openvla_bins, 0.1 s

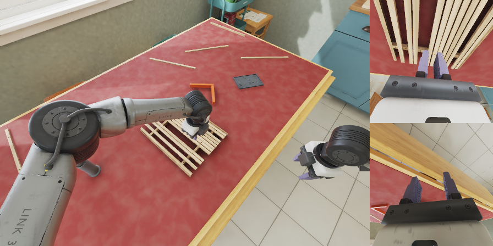R 390 147 524, 1 54 84, -5 84 -54, 50. L 40 43 638, 1 55 83, 68 -62 40, 16. Base. Head -9 57. Camera 648, 0 -54 -84

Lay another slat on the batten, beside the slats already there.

128 128 128 128 128 128 135 128 128 128 128 128 128 43 137 134 128 128 128
